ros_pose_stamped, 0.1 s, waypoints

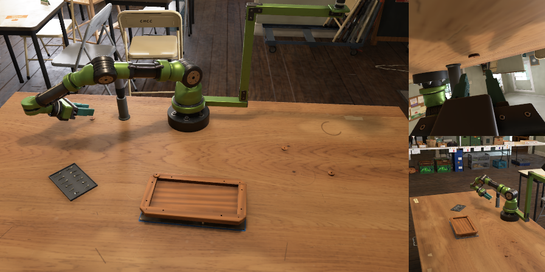R 28 -400 50, -64 61 -47, -69 -73 -1, 33. Camera 1166 121 830, -79 -4 -61, -6 100 1
pose: {position: {x: 0.0284, y: -0.4001, z: 0.0501}, orientation: {x: -0.798, y: 0.316, z: 0.476, w: 0.193}}
gripper: {position: 0.0331}

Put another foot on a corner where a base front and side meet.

pose: {position: {x: 0.0284, y: -0.4001, z: 0.0481}, orientation: {x: -0.799, y: 0.317, z: 0.473, w: 0.193}}
